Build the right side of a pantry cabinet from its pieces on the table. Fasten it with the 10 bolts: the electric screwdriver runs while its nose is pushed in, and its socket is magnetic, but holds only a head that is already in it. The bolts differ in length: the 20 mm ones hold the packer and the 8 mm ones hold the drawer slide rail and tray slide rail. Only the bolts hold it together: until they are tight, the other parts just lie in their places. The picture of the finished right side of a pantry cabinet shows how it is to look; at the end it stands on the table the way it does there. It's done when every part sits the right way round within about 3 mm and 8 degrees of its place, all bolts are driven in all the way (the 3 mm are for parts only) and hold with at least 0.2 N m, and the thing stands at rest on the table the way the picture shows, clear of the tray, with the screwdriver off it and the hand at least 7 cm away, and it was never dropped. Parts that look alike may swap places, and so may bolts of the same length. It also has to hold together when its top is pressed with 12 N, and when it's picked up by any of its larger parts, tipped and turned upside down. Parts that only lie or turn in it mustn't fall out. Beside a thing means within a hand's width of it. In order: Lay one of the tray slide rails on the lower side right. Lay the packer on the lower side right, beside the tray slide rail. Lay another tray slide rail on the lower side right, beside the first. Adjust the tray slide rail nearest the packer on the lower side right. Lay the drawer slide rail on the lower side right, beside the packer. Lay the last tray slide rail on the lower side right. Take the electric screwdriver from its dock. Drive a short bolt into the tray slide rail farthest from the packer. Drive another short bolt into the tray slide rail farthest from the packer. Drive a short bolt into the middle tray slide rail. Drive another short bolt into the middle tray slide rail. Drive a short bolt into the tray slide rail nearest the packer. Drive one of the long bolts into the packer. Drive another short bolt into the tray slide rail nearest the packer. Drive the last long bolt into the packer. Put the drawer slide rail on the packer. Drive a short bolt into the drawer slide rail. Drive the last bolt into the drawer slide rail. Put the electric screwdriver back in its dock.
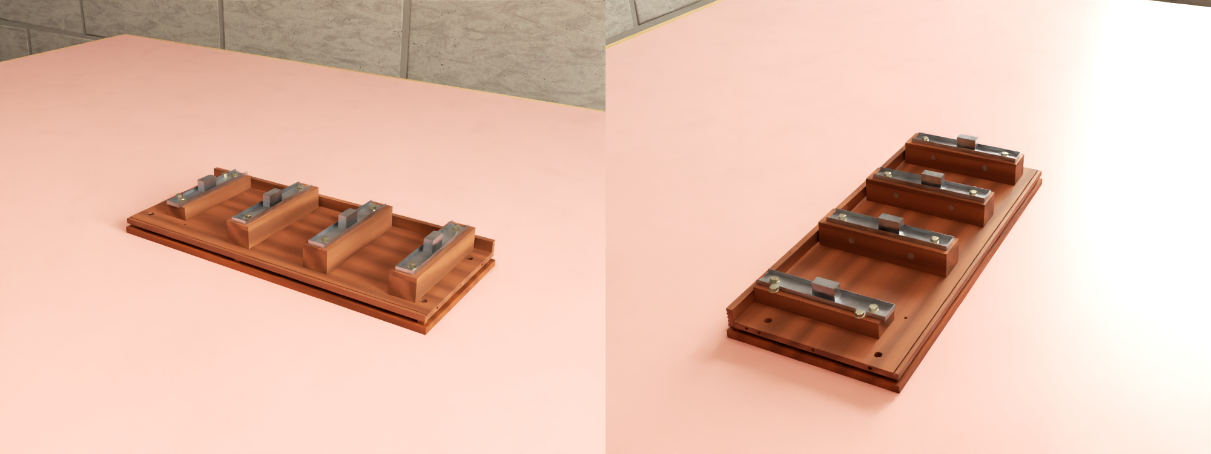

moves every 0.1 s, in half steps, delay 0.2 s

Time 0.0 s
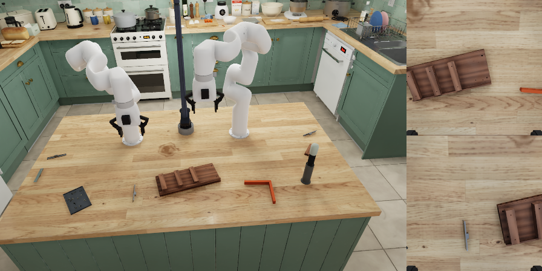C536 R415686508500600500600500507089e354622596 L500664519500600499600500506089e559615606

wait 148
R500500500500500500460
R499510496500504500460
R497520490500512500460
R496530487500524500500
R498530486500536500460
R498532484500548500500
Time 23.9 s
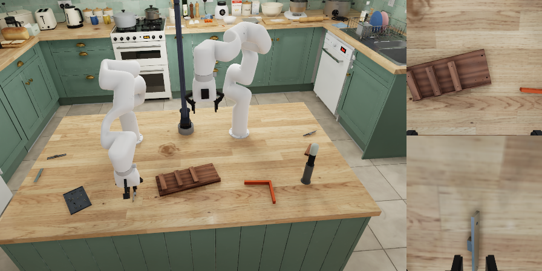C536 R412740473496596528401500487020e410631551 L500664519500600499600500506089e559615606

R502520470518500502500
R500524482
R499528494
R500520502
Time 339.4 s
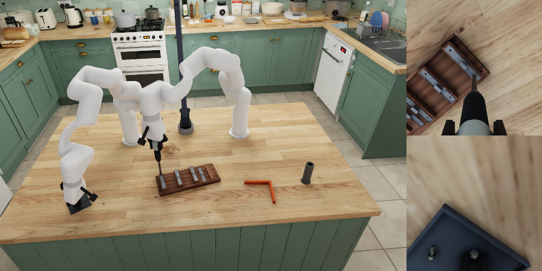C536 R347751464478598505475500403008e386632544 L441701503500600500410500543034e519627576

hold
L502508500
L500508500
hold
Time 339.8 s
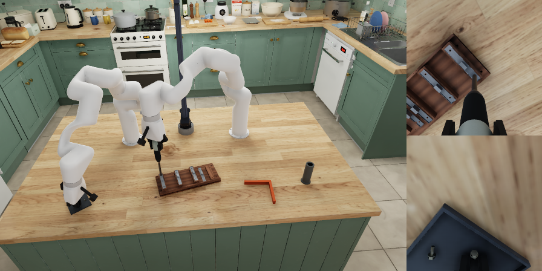C536 R347751464478598505475500403008e386632544 L442701503500600500410500543034e519627576

hold
L502508500
L502510500
hold
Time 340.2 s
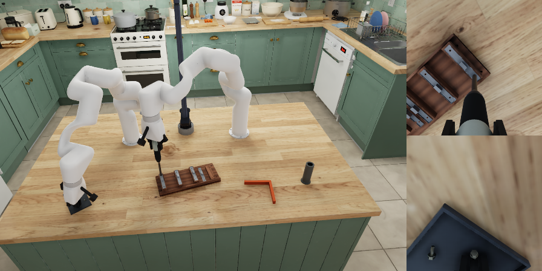C536 R347751464478598505475500403008e386632544 L441701503500600500410500543034e519627576

hold
hold
R500502500500500500495
hold
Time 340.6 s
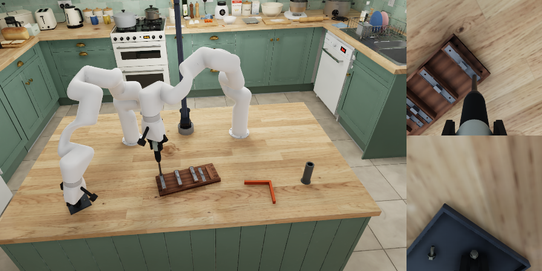C536 R347751464478598505475500403008e386632544 L442701503500600500410500543034e519627576

L500510500
hold
R500496500
hold
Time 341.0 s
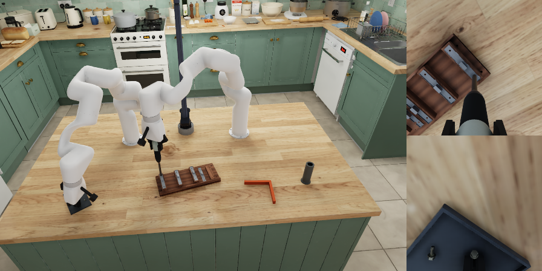C536 R347752464478598505475500403002e386632544 L441701503500600500410500543034e519627576

R500502500
L502510500
hold
hold
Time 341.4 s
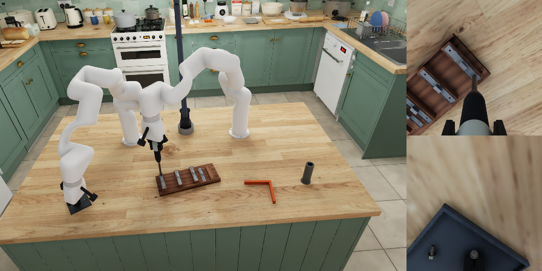C536 R347752464478598505475500403002e386632544 L441702503500600500410500543034e519627576

hold
hold
hold
hold
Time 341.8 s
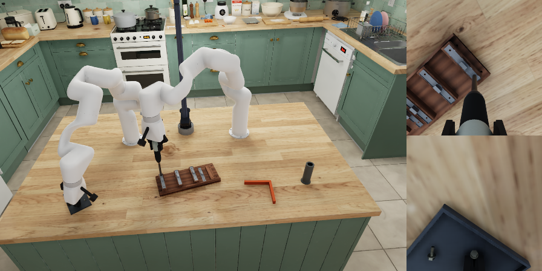C536 R347752464478598505475500403002e386632544 L441702503500600500409500542034e519627576

hold
L502510500
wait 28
R500496500e508500499
R500482500
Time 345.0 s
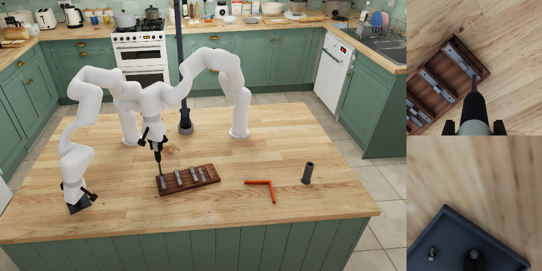C536 R347752464478598505475500403002e386632544 L442702503500600500410500543034e519627576

R502464500
R504440500502498496500
R517434508505494489500
R533430514507490479500
